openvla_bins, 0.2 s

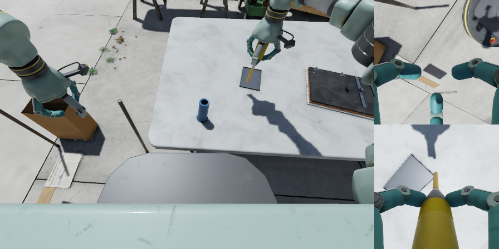R 266 -250 630, -1 52 85, -100 -3 0, 28, tips 0 -23 131, 18 10 132, -19 10 132. L -343 -42 494, 0 52 85, 88 40 -24, 44, tips 0 30 132, 26 -15 133, -26 -15 133. Base. Head 0 59. Camera 1341, 0 -52 -85

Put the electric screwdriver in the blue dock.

128 128 128 128 128 128 24 128 128 128 128 128 128 128 128 128 128 128 128 128 128 128 79 128 128 128 128 128 128 128 128 128 126 137 128 128 128
